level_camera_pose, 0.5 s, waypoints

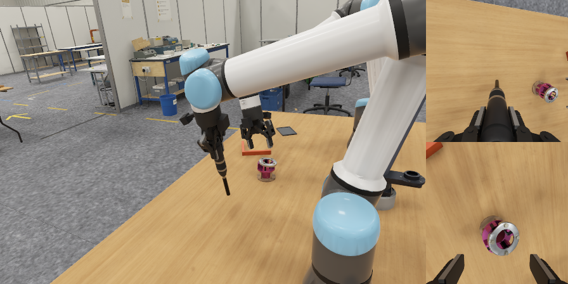R 145 455 1027, 18 96 -23, 68 -29 -67, 85. L -17 356 800, 13 96 23, 47 -26 84, 31. Camera 586, -3 38 92, 100 8 0
R536614507518596477568471433085 L496589450513596523547474584031

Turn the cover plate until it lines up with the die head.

R542614503493600497597506477085 L496589450513596523547474584001
